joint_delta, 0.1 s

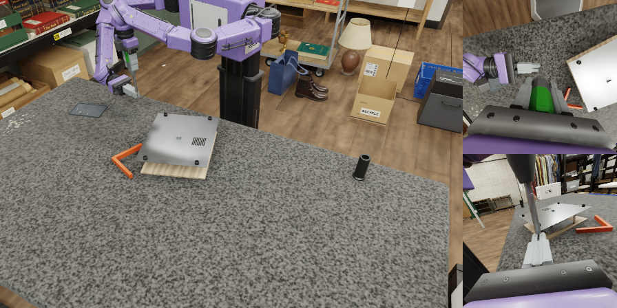R joints 86 62 46 95 37 -72 59, 424 -175 118, 1 99 -10, 100 -1 0, 3. L joints 86 -13 102 69 -53 -126 116, 424 -165 254, -2 1 -100, 18 98 0, 33. Torso joints 761. Base. Camera 1252 941 919, -62 -45 -65, -60 80 1

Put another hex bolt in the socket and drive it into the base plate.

R500501501501501499500515 L499501500502498501500490 B500500500
